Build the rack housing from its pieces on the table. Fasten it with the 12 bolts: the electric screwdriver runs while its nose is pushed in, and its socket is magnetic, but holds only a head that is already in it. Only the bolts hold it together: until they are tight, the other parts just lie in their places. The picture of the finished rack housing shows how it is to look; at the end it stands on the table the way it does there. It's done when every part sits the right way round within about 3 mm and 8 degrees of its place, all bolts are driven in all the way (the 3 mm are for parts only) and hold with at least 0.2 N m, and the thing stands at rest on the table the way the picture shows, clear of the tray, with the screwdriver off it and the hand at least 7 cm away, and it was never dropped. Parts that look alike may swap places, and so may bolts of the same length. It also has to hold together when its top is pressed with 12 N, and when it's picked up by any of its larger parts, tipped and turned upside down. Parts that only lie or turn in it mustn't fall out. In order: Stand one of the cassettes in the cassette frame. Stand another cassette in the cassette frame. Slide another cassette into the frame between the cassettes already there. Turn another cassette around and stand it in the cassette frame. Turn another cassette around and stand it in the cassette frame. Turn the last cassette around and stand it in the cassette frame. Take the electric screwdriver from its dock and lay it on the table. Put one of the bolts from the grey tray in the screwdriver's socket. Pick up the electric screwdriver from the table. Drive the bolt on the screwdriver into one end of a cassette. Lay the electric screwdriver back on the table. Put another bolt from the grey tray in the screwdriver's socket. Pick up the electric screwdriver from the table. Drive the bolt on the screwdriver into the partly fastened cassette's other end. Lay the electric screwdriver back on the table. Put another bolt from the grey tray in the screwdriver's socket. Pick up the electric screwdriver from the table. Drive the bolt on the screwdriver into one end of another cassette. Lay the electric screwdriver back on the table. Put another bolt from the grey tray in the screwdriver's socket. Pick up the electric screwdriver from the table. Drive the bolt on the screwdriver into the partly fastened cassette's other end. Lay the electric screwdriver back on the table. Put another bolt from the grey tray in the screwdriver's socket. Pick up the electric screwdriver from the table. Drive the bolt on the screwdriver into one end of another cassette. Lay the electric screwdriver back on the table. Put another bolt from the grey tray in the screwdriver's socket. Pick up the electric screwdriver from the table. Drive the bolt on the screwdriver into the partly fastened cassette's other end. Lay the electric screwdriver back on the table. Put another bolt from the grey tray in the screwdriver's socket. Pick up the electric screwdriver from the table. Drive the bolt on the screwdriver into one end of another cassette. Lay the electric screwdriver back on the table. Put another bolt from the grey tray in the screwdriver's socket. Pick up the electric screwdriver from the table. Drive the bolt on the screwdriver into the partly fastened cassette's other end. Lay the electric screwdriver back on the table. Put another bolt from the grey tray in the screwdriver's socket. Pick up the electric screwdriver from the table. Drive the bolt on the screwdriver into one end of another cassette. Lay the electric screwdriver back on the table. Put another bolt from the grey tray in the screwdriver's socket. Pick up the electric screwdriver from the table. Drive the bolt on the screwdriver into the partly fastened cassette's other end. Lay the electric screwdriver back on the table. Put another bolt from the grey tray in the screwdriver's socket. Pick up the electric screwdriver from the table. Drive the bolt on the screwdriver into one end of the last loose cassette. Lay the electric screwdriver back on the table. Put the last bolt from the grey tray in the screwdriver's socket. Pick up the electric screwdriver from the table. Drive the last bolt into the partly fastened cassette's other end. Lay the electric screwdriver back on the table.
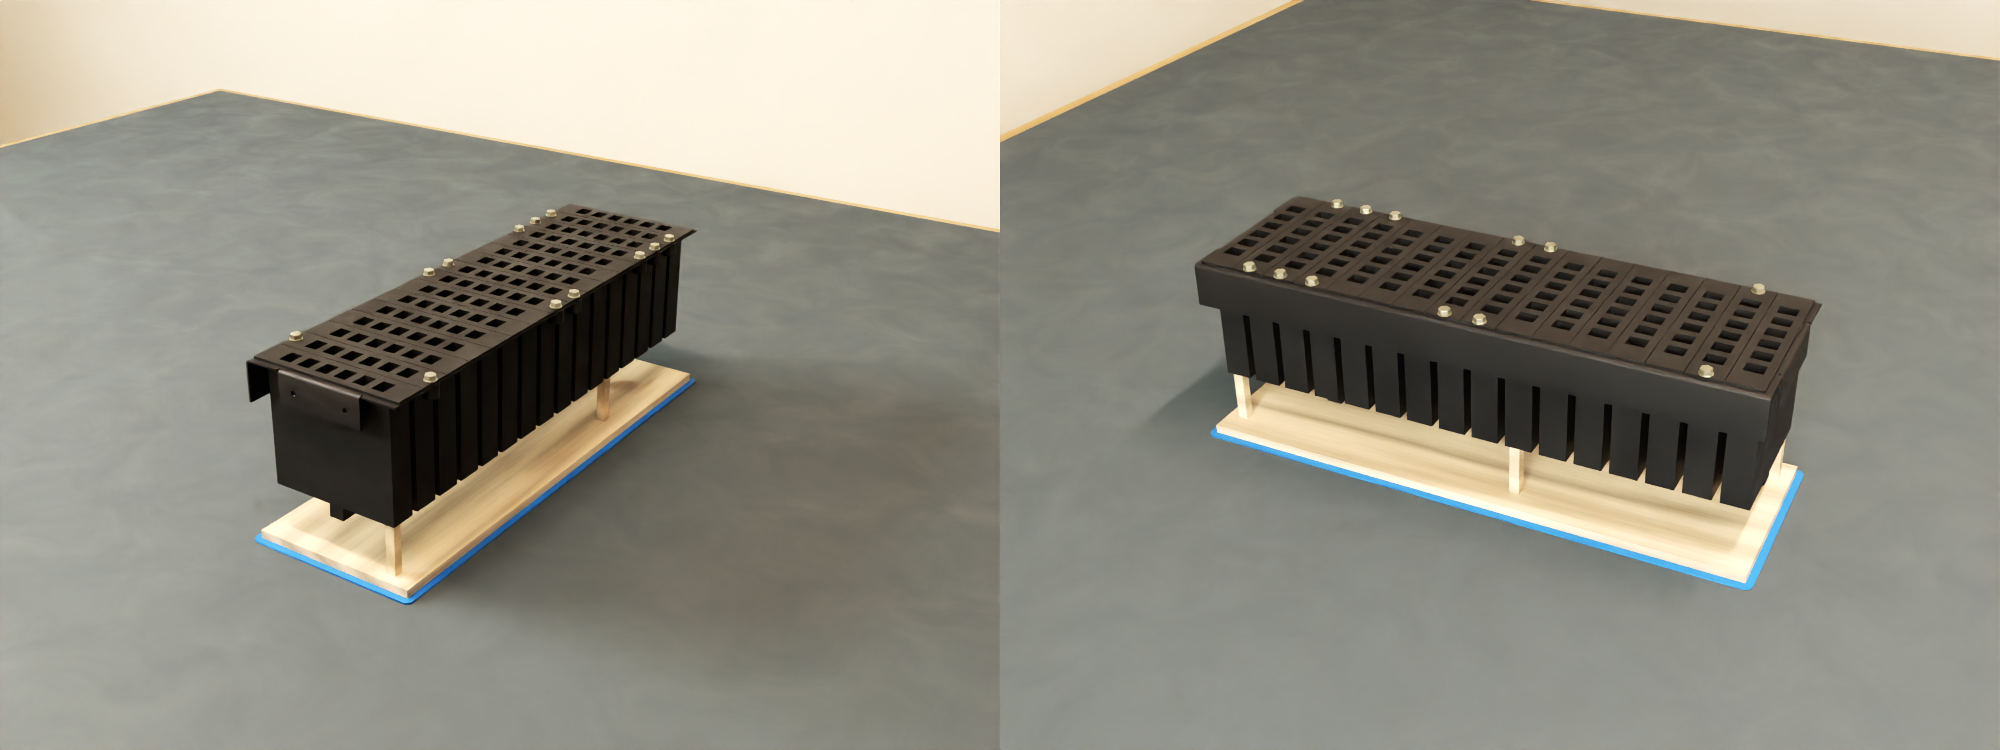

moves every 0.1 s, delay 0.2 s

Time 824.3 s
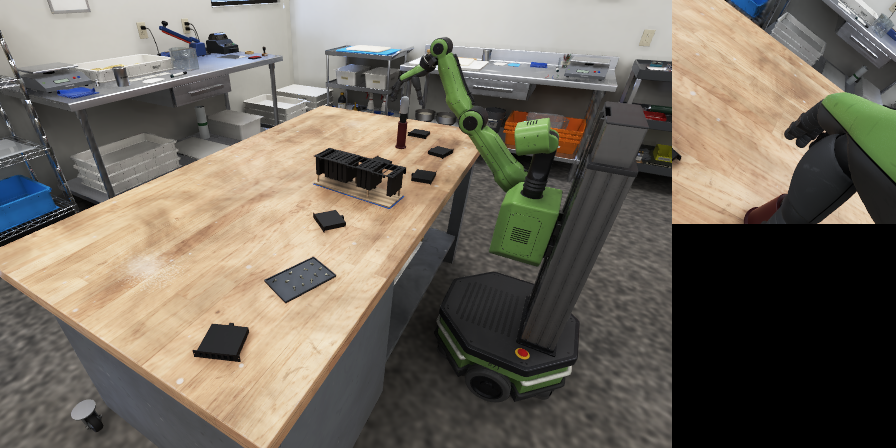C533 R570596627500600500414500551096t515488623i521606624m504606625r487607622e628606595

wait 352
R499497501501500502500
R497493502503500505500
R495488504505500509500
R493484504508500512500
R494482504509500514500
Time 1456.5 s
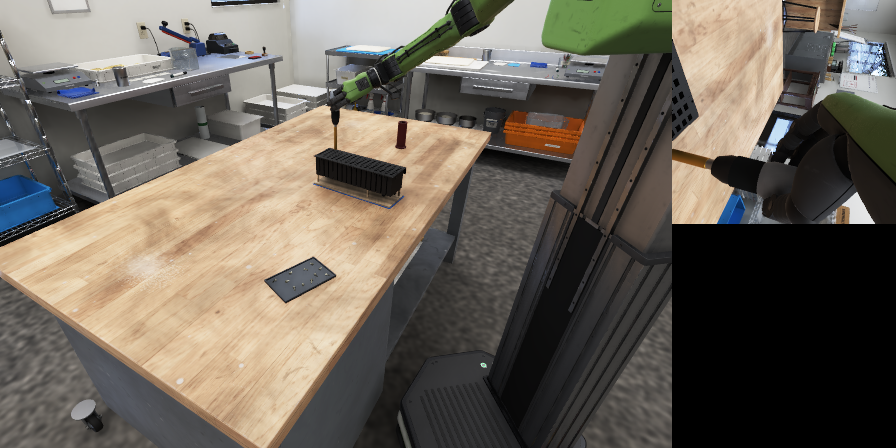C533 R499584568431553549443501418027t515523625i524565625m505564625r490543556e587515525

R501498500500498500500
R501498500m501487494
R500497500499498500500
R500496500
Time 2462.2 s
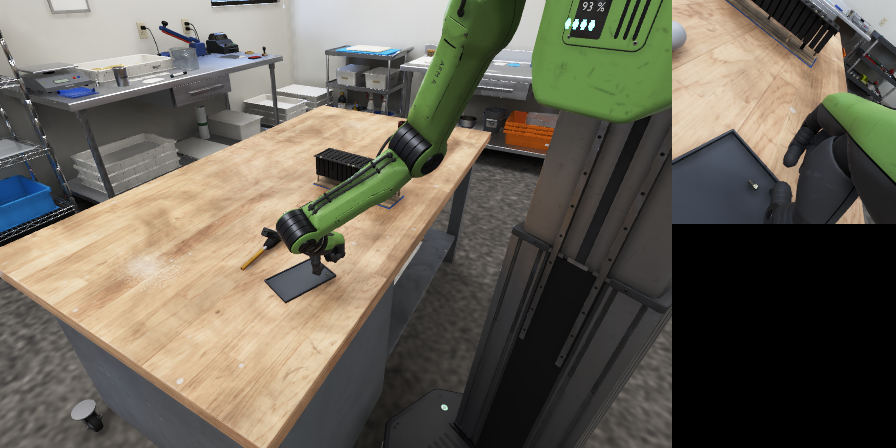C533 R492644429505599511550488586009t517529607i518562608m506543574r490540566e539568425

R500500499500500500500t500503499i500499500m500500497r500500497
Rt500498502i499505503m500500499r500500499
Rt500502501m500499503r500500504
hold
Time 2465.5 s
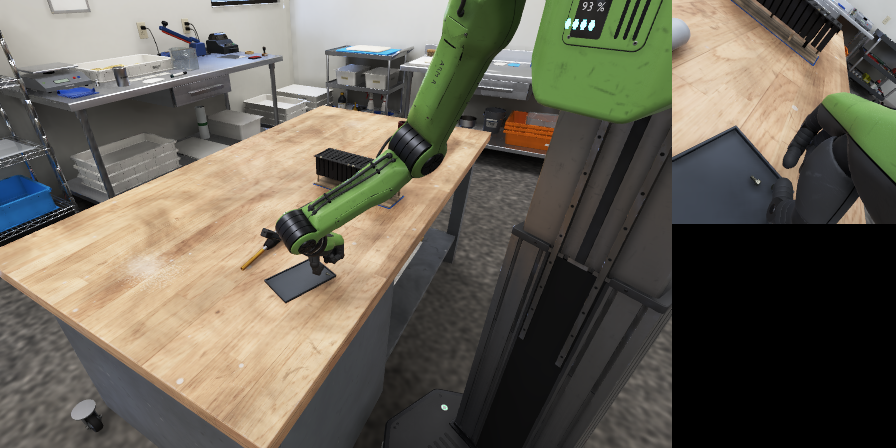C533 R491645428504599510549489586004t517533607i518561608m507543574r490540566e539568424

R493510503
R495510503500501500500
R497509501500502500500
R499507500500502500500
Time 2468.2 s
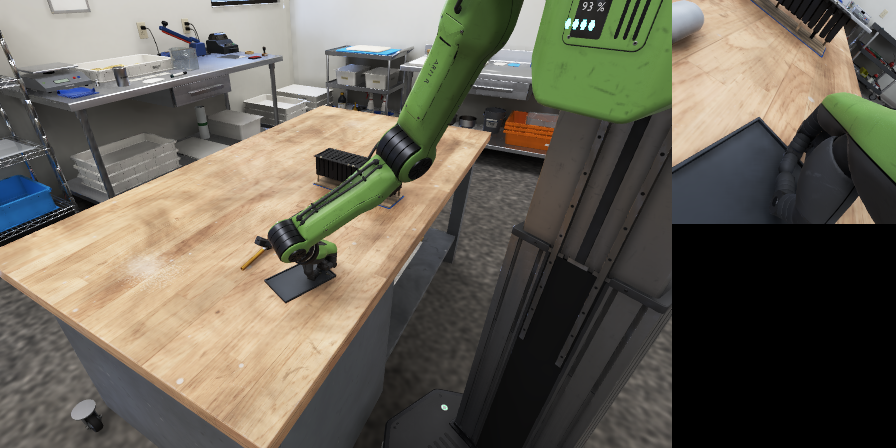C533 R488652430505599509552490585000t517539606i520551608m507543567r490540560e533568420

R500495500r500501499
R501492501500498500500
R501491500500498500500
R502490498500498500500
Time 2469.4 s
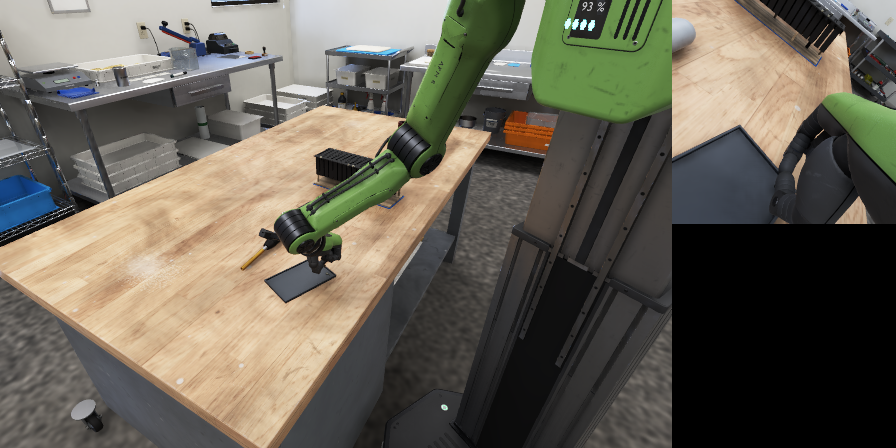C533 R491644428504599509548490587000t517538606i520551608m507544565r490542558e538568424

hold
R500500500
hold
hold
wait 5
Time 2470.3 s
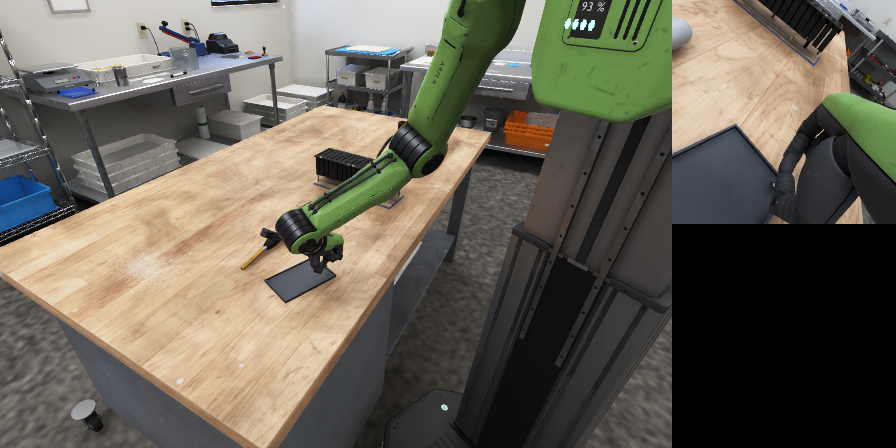C533 R492644427504599509549490587000t517538606i520551608m507544565r490542558e539568424

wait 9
R500500500500499500500
R496498502499497500500
R491497504498493501500
R484497506496489501500
R479498507495486502500
R477498508495484502500
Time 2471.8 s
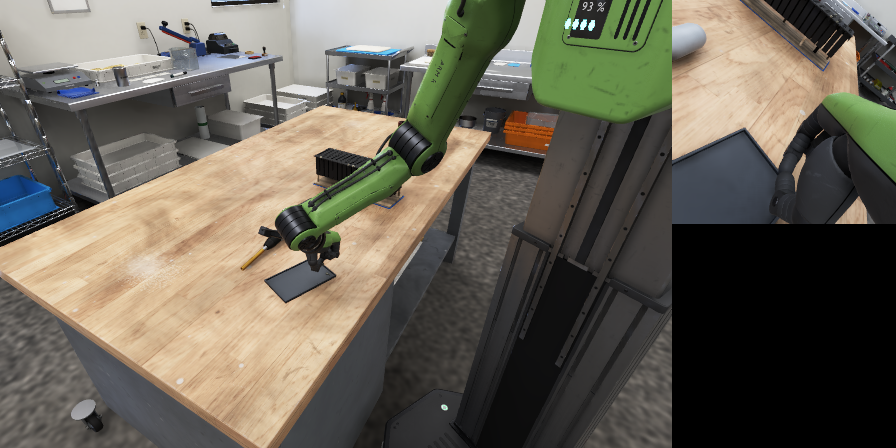C533 R489643428503600507542492590000t517538606i520551608m507544565r490542558e539567426

R477499508495484502500
R478499507496484503500
R478497506496483503500
R479496506497483502500t501503498
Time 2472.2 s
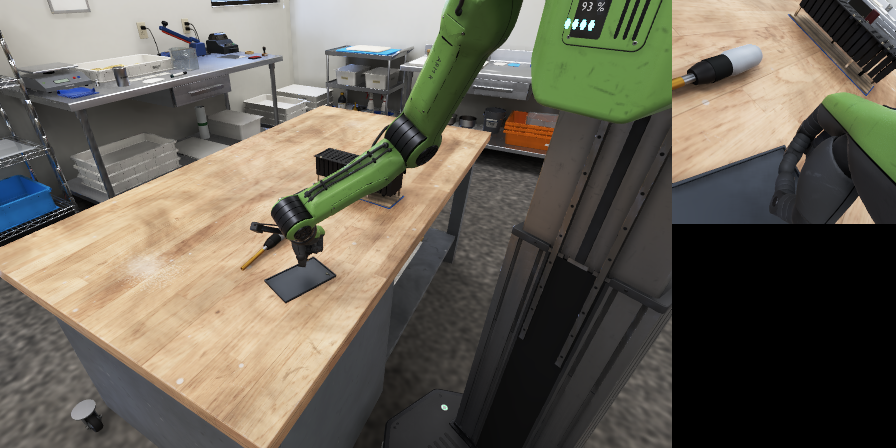C533 R479643431500600500520500598000t517538606i520551608m507544565r490542558e537565430

R479496506498483502500
R479496505498483503500
R479495504498483503500
R480495503499484503500
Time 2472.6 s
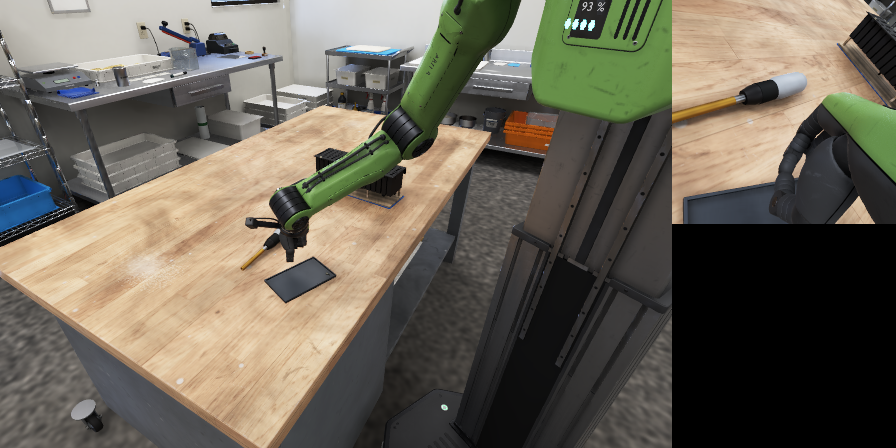C533 R470642434497600495495504600000t518538606i520551608m507544565r490542558e536563435

R481494503499484502500
R482493503500483502500
R481492503500483503500
R482492503501483503500
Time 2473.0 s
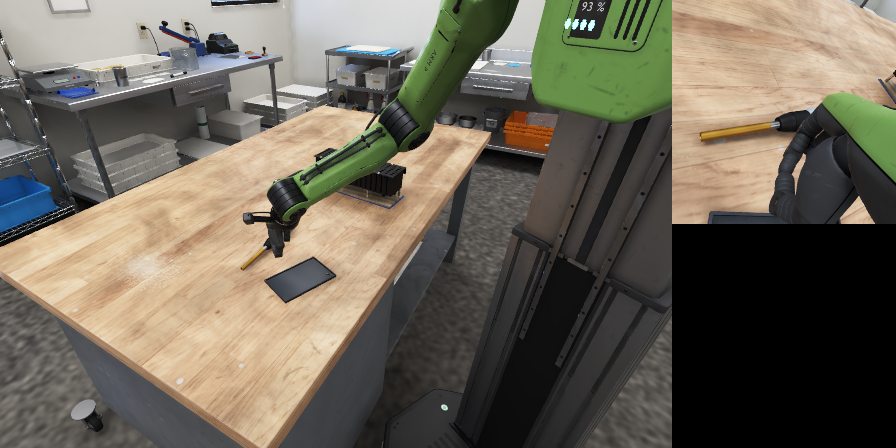C533 R461639435495600493470505595000t518538606i520551608m507544565r490542558e535560439

R483492502501483503500
R483493501501483503500
R483493501502484502500
R483493501502484502500
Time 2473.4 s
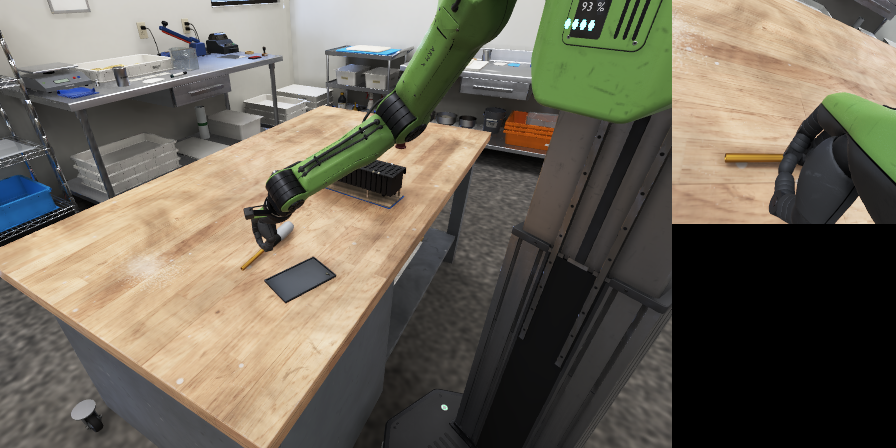C533 R453636436493599493446502584000t518538606i520551608m507544565r490542558e534557443

R483493500502484503500
R486494500502485503500
R488496501502487502500
R491498501502490502500
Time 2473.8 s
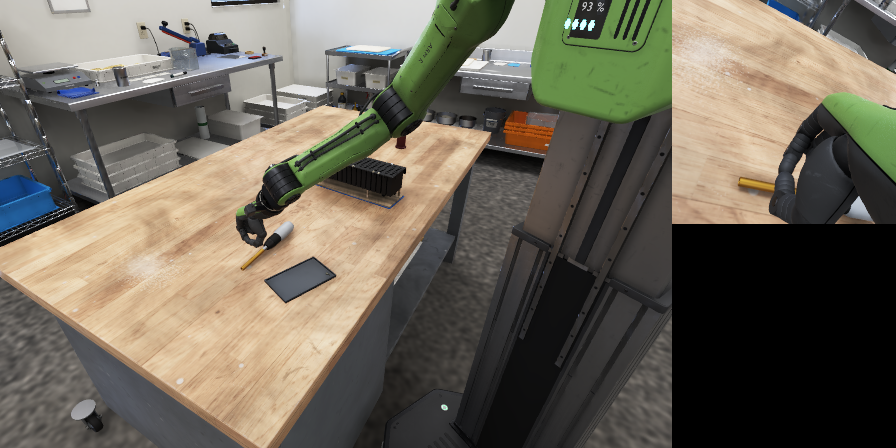C533 R446633436491599494428497569000t518538606i520551608m507544565r490542558e532555445

R493499500501494501500
R496500500501497501500
hold
hold
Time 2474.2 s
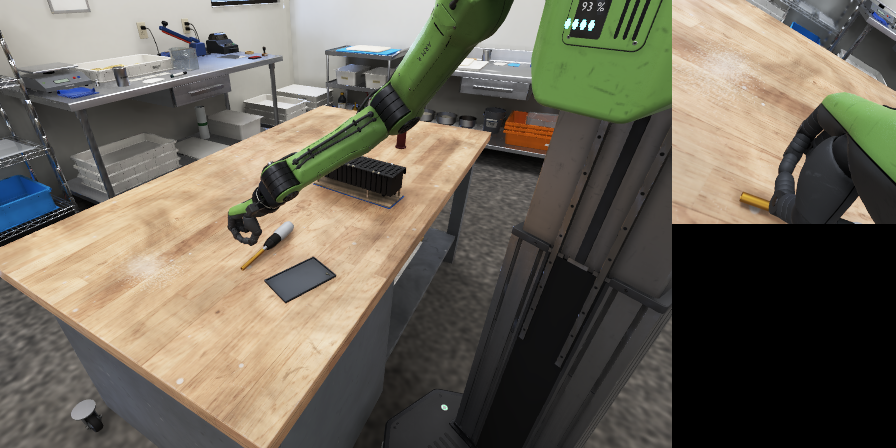C533 R442633437490599496419494559000t518538606i520551608m507544565r490542558e531554446

R501499500500500500500
hold
R500500500
R500502500
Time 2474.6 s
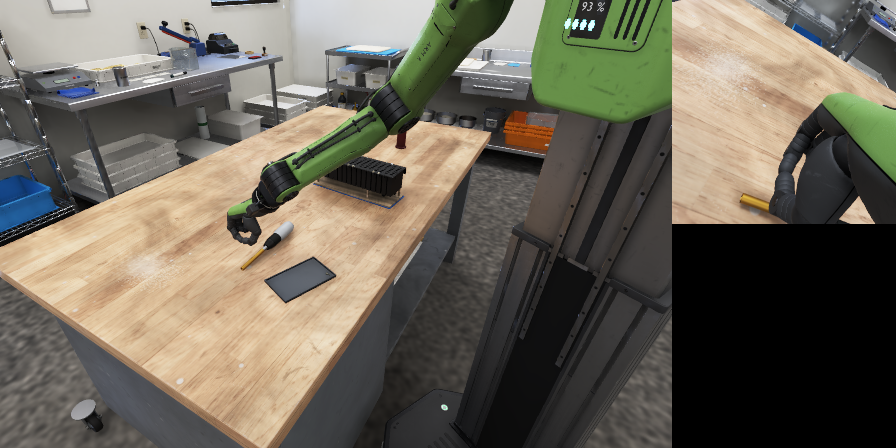C533 R442633437490599496419494558000t518538606i520551608m507544565r490542558e531554446

R500508500e500508500
R500516500e500517501
R500523499e500524501
R500524499e500525501
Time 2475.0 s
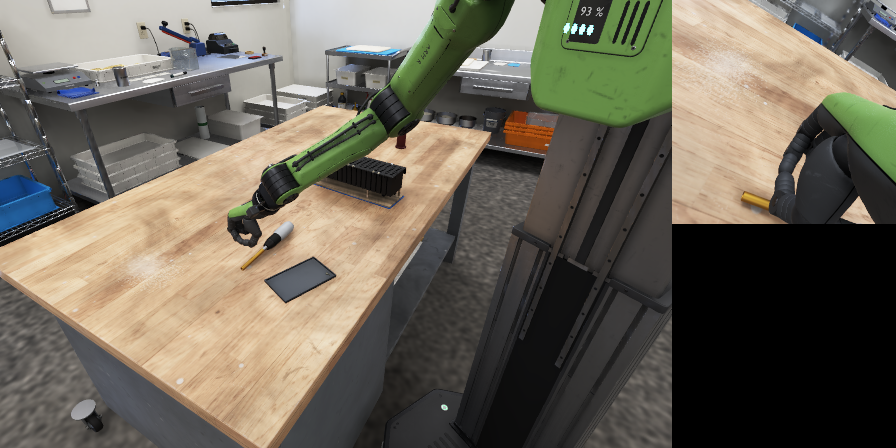C533 R442635437490599496419494558000t518538606i520551608m507544565r490542558e531555446

R500521499e500522501
R500514500
hold
hold
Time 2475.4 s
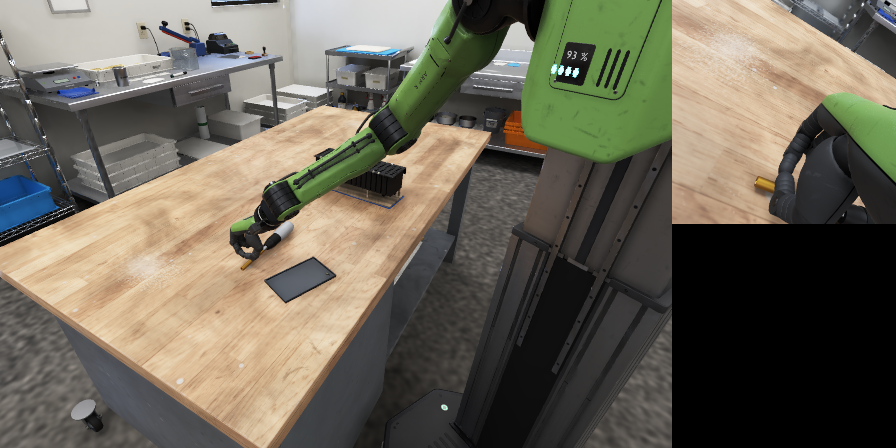C533 R442645437490599496419494558000t518538606i520551608m507544565r490542558e531565446

hold
hold
hold
hold
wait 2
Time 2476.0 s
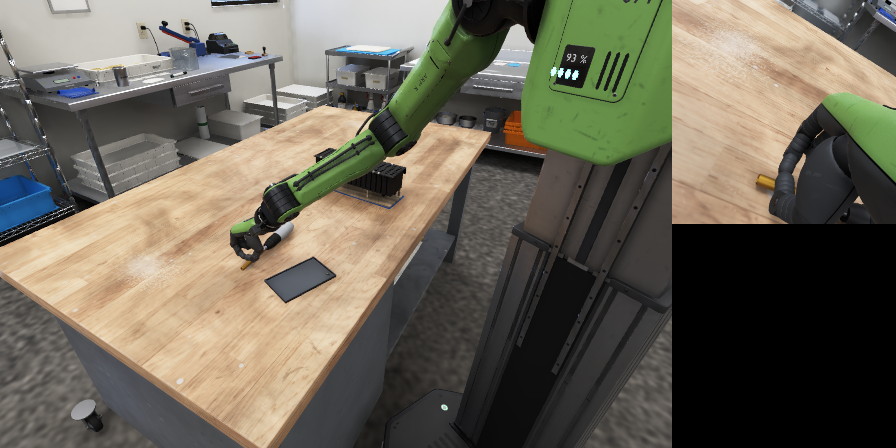C533 R442645437490599496419495558000t518538606i520551608m507544565r490542558e530566446

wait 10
R500500499
R499501496499500501500
R497501494498501501500
R494502493497502502500
R493503492497501502500
R493504492498501501500
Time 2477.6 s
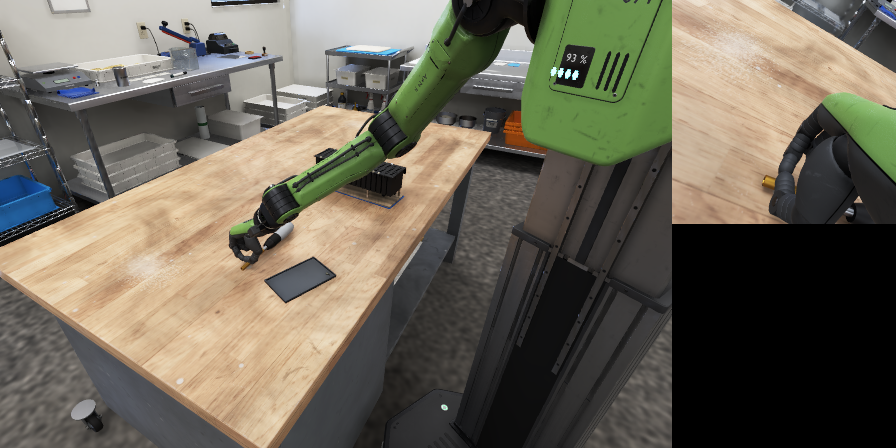C533 R441646435489599493420495559000t518538606i520551608m507544565r490542558e530566445

R494505493498500501500
R496506492
R498508493499499499500
R498508495
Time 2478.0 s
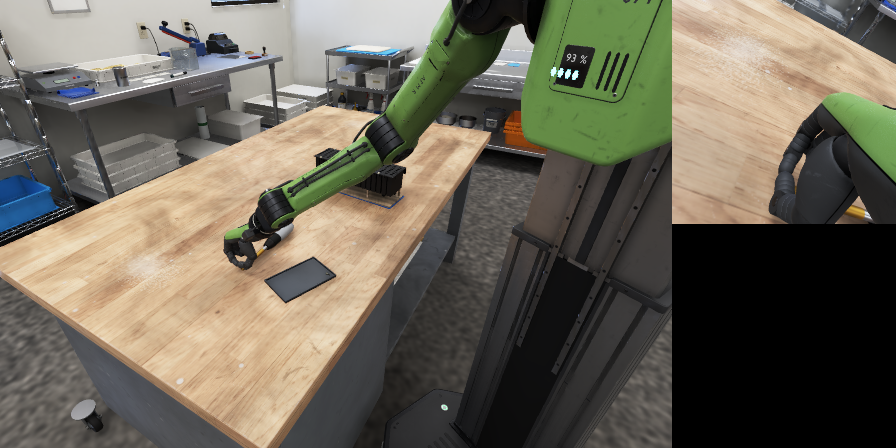C533 R438648432487599489420496560000t518538606i520551608m507544565r490542558e528568441

R499507498
R500505501
R501503503
R502501503
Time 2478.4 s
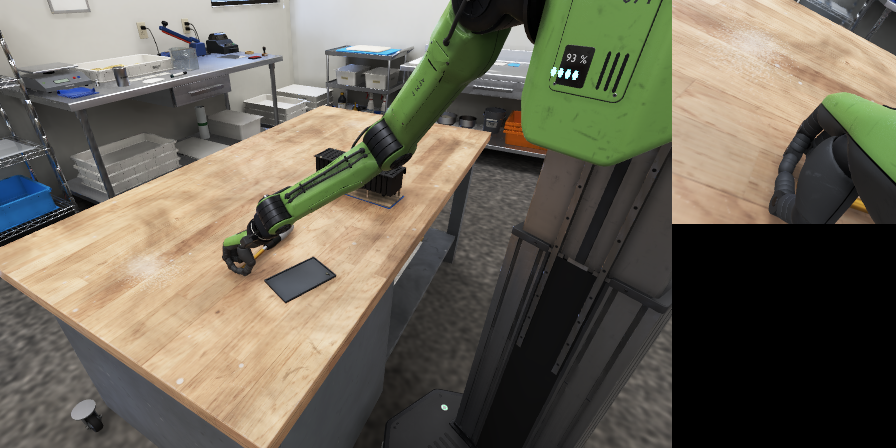C533 R437651430489599489420498559000t518538606i520551608m507544565r490542558e527570438

R502500502
R501500502
R501500502
hold
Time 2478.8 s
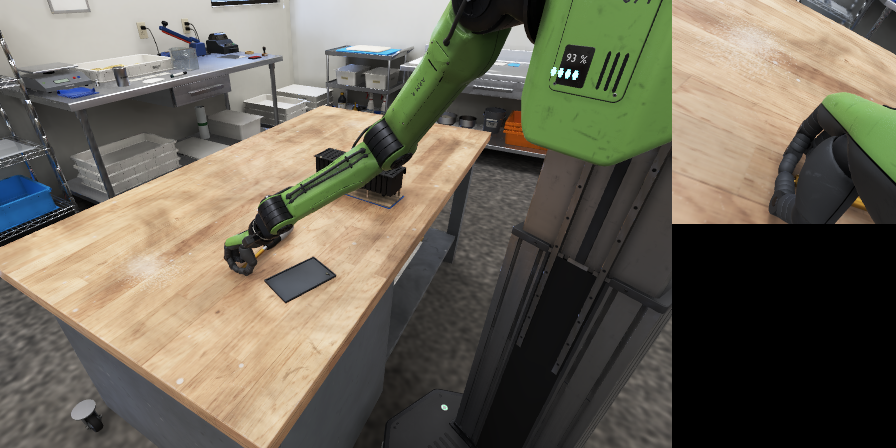C533 R438652431489599489420498559000t518538606i520551608m507544565r490542558e527570438

R501500501
R500500502501500500500
R499500502502500499500
R499500502
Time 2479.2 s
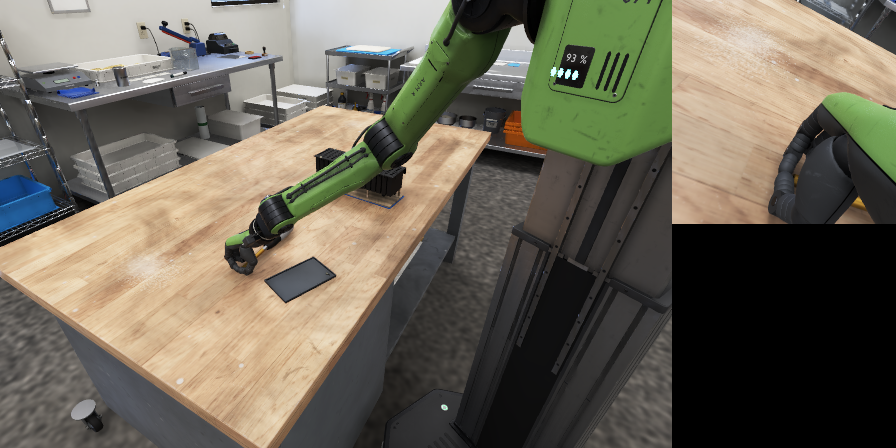C533 R438652432489599489419498559000t518538606i520551608m507544565r490542558e528570438

hold
R501499500501500500500
R502498500502500499500t499504498
R502498500502500499500
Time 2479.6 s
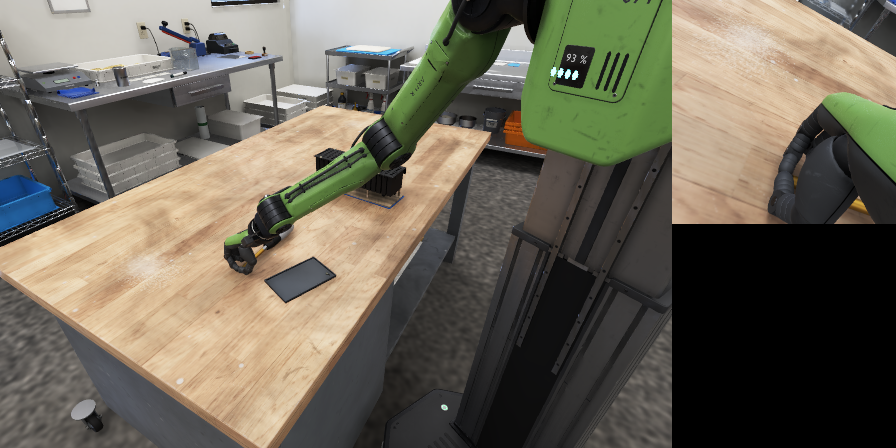C533 R438652432490599490419497559000t518538606i520551608m507544565r490542558e527570438

R502499500502500499500
R503501499
R503501499
R503501499501499499500
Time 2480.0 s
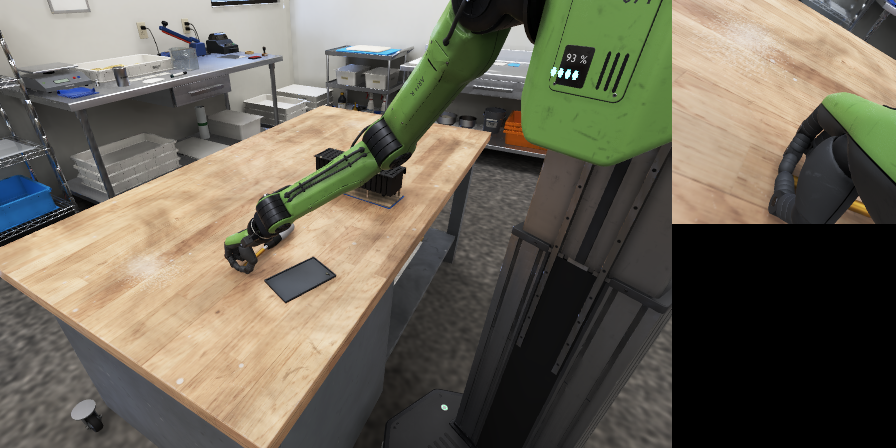C533 R439651432492599493419498559000t518538606i520551608m507544565r490542558e527570438

R503500499
hold
R502500500501500500500
R502501500501500499500
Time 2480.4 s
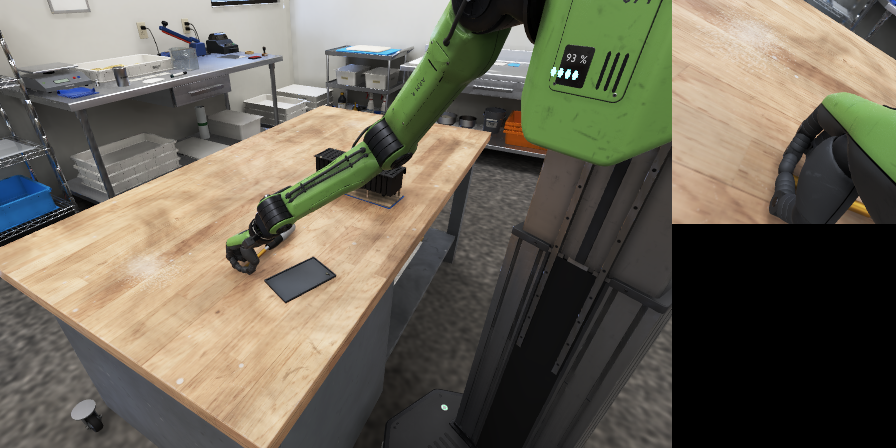C533 R440651432493600493419498558000t517538606i520551608m507544565r490542558e527570438

R502501500502500499500
R502500500502499499500
R501500500502499499500
R500500501502500499500
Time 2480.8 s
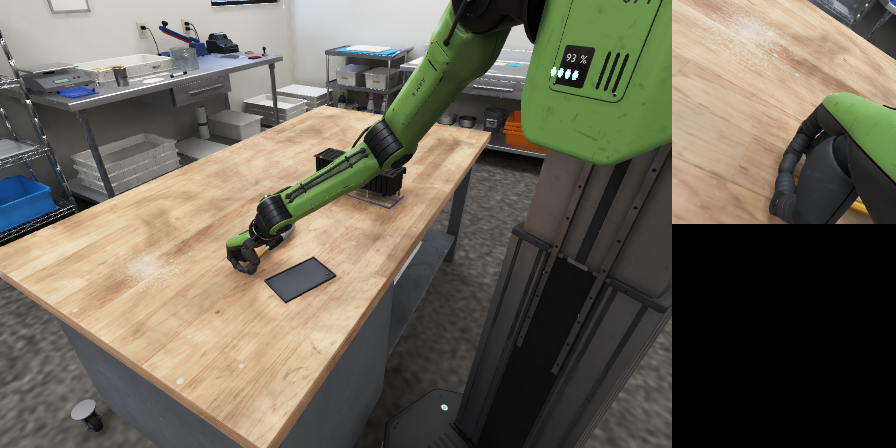C533 R440652432495600495418499558000t517538606i520551608m507544565r490542558e528570438

R499500501502500499500
R499500501
R499500502
R499500502500501501500
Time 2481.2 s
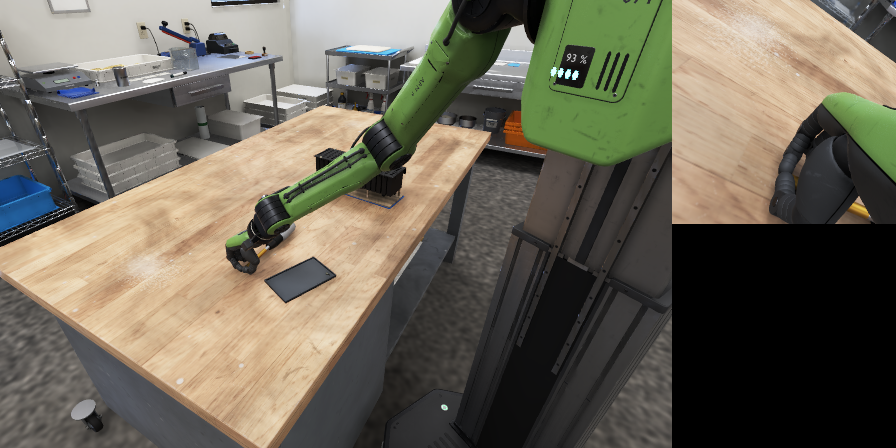C533 R440652432497600497418499557000t517538606i520551608m507544565r490542558e527570437

R499499502499501502500
R499499502498501502500
R500500502499501502500
R500501502499501502500
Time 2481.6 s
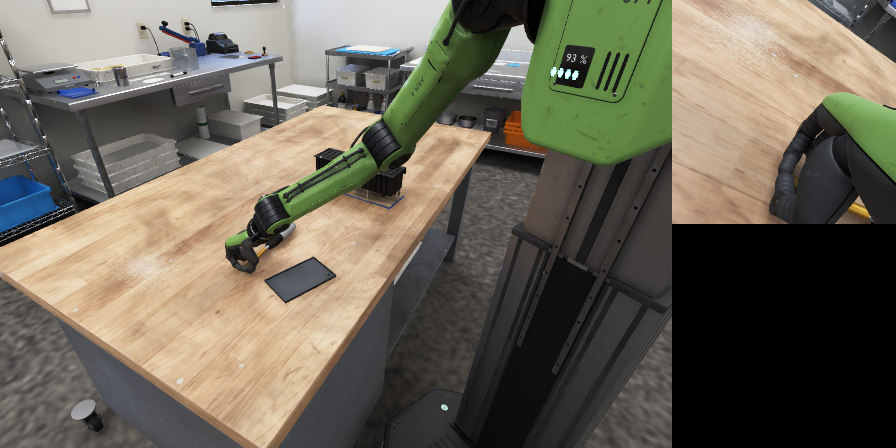C533 R440651433495600496418498558000t517538606i520551608m507544565r490542558e527570437

R499500502499501502500
R499500502
hold
R500500501501500500500
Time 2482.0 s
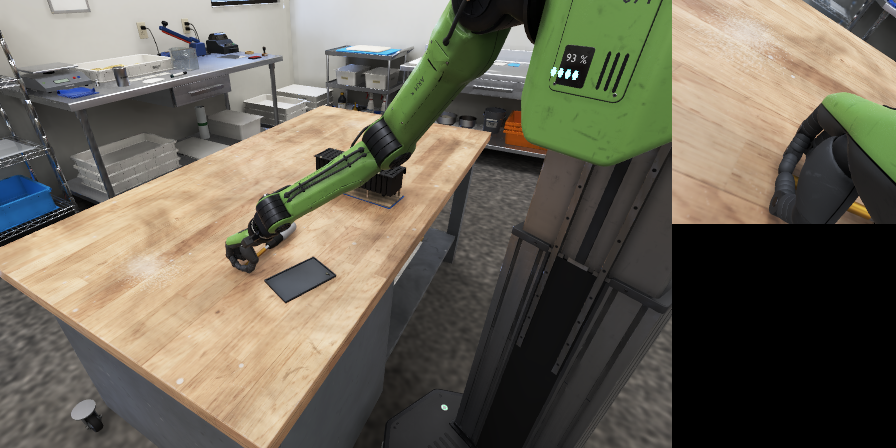C533 R439652434493600494419498559000t517538606i520551608m507544565r490542558e527570438

R500500500502500499500
R501499500502500499500
R502499500502499499500
R502500500
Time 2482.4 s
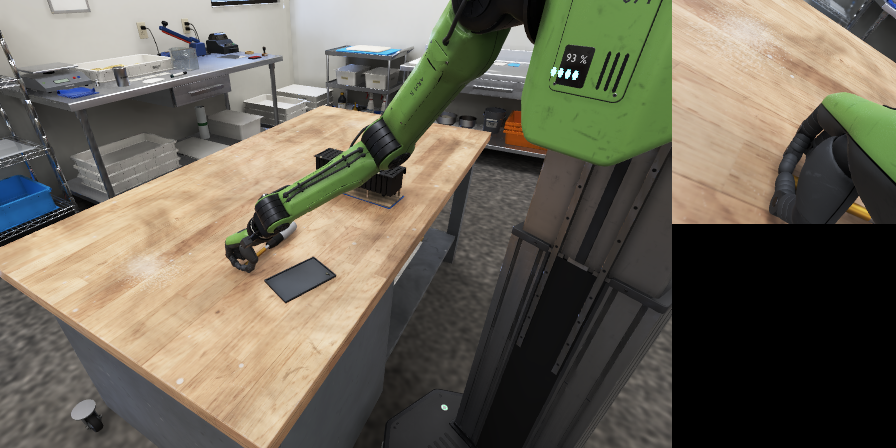C533 R439652434494600496419498559000t517538606i520551608m507544565r490542558e526570438

R501501499500500500500
R500501498499501501500
R498500496
R498500495499499501500t501504498
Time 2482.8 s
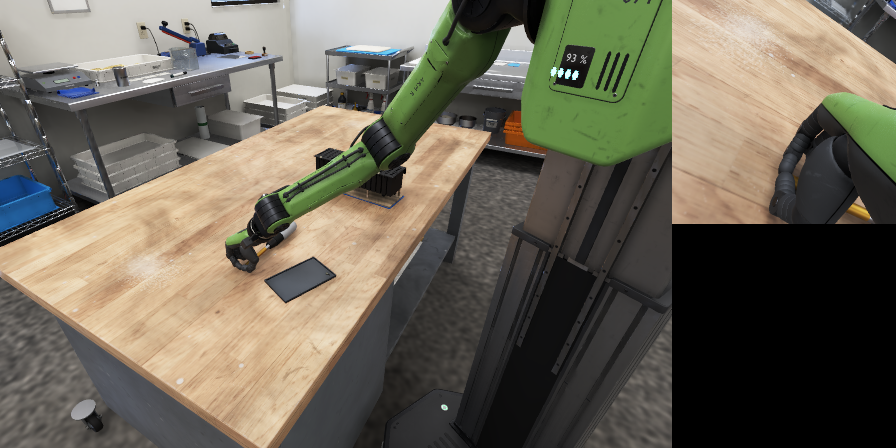C533 R439652434495600496419498558000t517538606i520551608m507544565r490542558e526570438

R498500495e500504500
R499500497
Ri500497498
hold
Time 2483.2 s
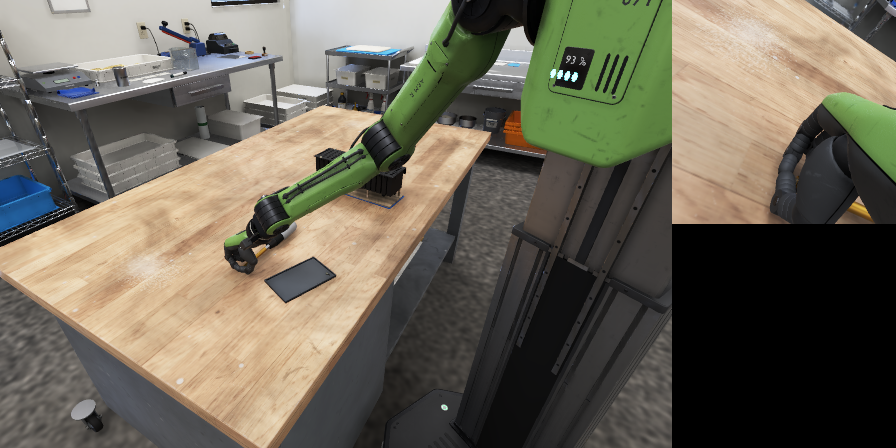C533 R439652432494600495418498558000t517539605i520550607m507544564r490542558e526570437

R500500500t501503499
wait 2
R500498500t501502499i501498498m500500501
R500495499500501501500t500498500i499504500m500501503r500499503
R501491501500502502500t500494501i499510501m500499504r500499505
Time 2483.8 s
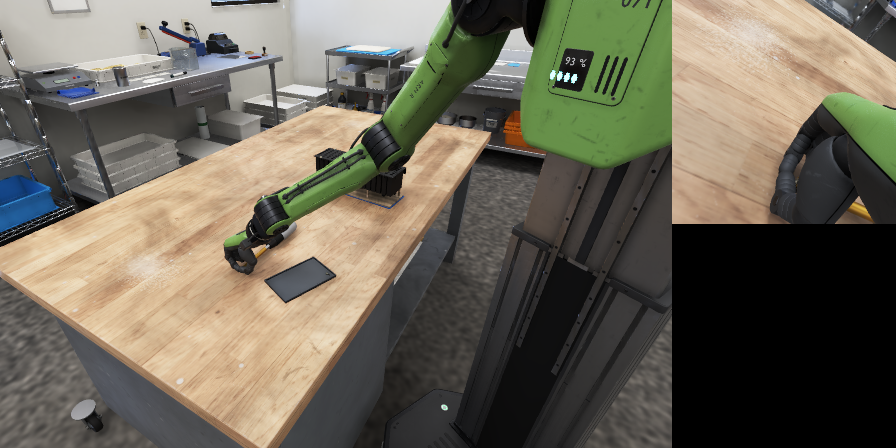C533 R438652432494600495418498558000t517539605i519550607m507544564r490542558e526571437

R502489503500502502500t500492502i498512501m500499508r500500507
R503488505500502503500t500494501r500499506
R504488507500502503500m499500505
R505490508500501503500
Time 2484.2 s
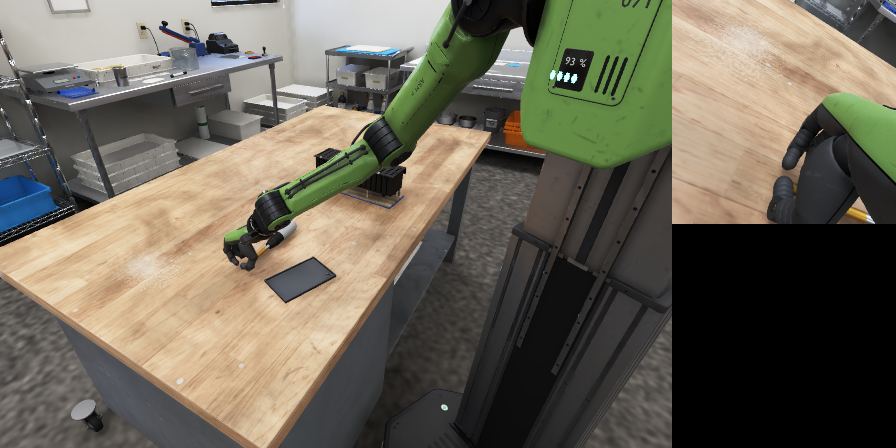C533 R439648433492600495420496560004t517533607i518560608m507543571r490541564e527569440

R505492510
R506494510500500502500
R505494508500499502500
R504495506
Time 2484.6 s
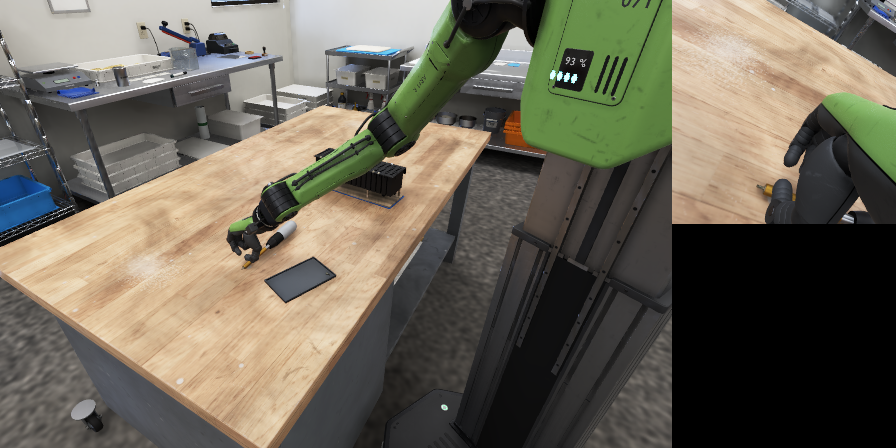C533 R441644437488599495421494561006t517532606i518563608m506543574r490540566e530566446

R503496504
R502498503
R501499501500500500500
hold
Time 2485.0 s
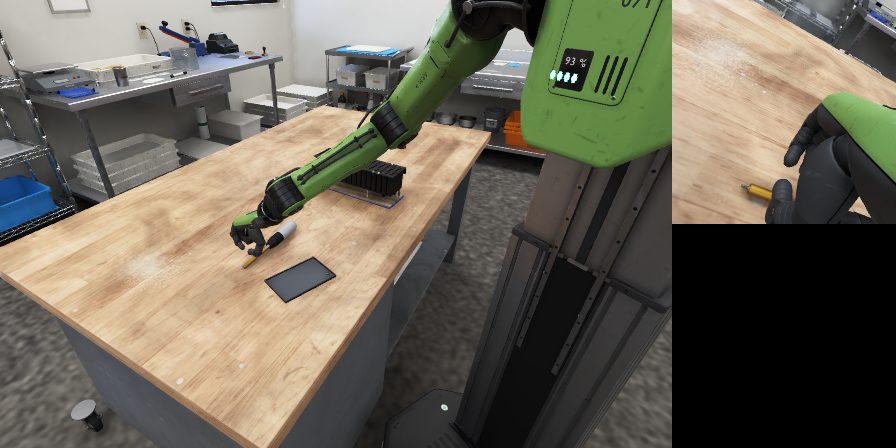C533 R442642439486599495420492560006t517532606i518563608m506543574r490540566e532563450

hold
hold
hold
hold
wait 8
